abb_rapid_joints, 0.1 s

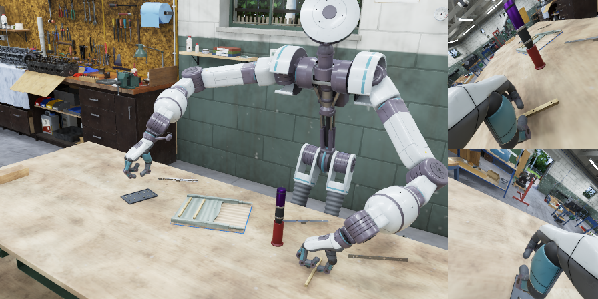R joints 73 74 -76 95 47 -49 58, 704 -556 903, 0 0 -100, 94 -34 0, 7, tips 24 39 133, 27 78 135, 9 54 93. L joints 48 42 -38 78 88 -67 -68, 689 271 772, 1 -7 -100, -21 97 -7, 7, tips 24 -38 133, 27 -77 135, 9 -54 93. Torso joints 526. Base. Camera 1833 665 1608, -78 -53 -33, -57 82 3
T_ROB_R: MoveAbsJ [73.5,73.8,-75.8,95.3,47.4,-49.1,57.8], vmax, fine, tool0;
T_ROB_R: g_MoveTo 6.9;
T_ROB_R: Set_thumb [24.2,38.6,133.4];
T_ROB_R: Set_index [26.6,77.7,135.5];
T_ROB_R: Set_middle [8.6,54.2,92.8];
T_ROB_L: MoveAbsJ [47.9,41.9,-38.2,78.1,88.4,-67.5,-68.3], vmax, fine, tool0;
T_ROB_L: g_MoveTo 7.2;
T_ROB_L: Set_thumb [24.0,-38.3,133.0];
T_ROB_L: Set_index [26.7,-77.4,135.5];
T_ROB_L: Set_middle [8.9,-54.4,92.6];
Set_torso [526.1];
Set_base [0.0,0.0,0.0];

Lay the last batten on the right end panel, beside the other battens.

T_ROB_R: g_MoveTo 6.6;
T_ROB_R: Set_thumb [24.2,38.7,133.4];
T_ROB_R: Set_index [26.6,77.8,135.5];
T_ROB_R: Set_middle [8.5,54.4,93.2];
T_ROB_L: MoveAbsJ [47.7,41.8,-38.2,77.6,88.6,-67.6,-69.3], vmax, fine, tool0;
T_ROB_L: g_MoveTo 7.1;
T_ROB_L: Set_thumb [24.1,-38.4,133.0];
T_ROB_L: Set_index [26.3,-77.6,135.4];
T_ROB_L: Set_middle [8.9,-54.4,92.7];
Set_base [0.0,-0.1,0.0];
